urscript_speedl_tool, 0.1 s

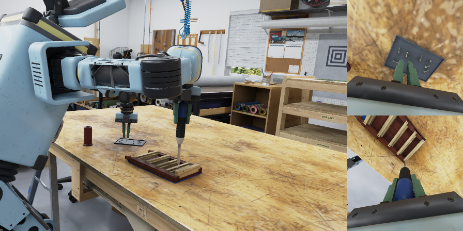R 42 211 1011, 0 100 0, 97 0 22, 32. L -222 408 1477, 0 100 0, 100 0 9, 10. Base. Camera 447, 1 19 98, 100 -6 0

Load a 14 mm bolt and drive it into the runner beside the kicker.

speedl(in_tool([0.000, 0.000, 0.000, 0.00, 0.00, 0.00]), a=5) # right
rq_move(255) # right
speedl(in_tool([0.000, 0.000, 0.000, 0.00, 0.00, 0.00]), a=5) # left
rq_move(232) # left
set_base([0.000, 0.000, 0.00])
